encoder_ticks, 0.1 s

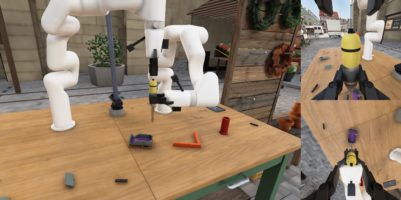R joints 41 14 7 75 -2 91 158, 429 64 374, 0 0 -100, -94 34 0, 54. L joints 13 19 -13 124 77 105 -145, 432 76 243, -34 -94 0, -94 34 0, 31. Camera 1054 -230 480, -86 39 -33, 41 91 3
2514,2210,2132,2904,2027,3080,3846,54,2200,2265,1895,3454,2923,3241,403,31

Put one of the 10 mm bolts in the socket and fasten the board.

2512,2206,2132,2917,2029,3069,3844,57,2199,2265,1895,3454,2923,3241,403,0
